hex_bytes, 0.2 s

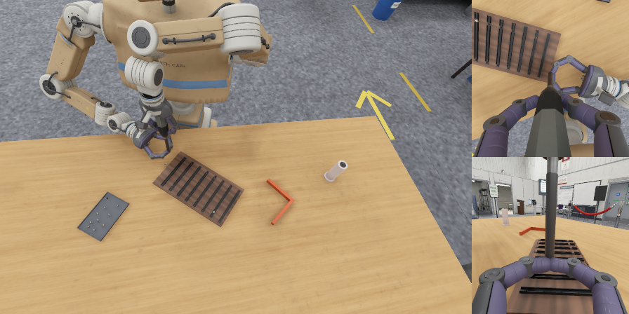R -152 784 447, 86 3 -50, -50 0 -86, 0, tips 0 -6 129, 0 4 130. L -156 641 451, 3 100 4, -97 2 23, 23, tips 0 19 146, 0 -20 146. Base. Camera 1637, 11 86 49, 99 -12 0

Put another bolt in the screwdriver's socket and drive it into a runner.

8057FD7FF839800801FFF800800800800800800800800800800800800EFC800800800800800800800800800
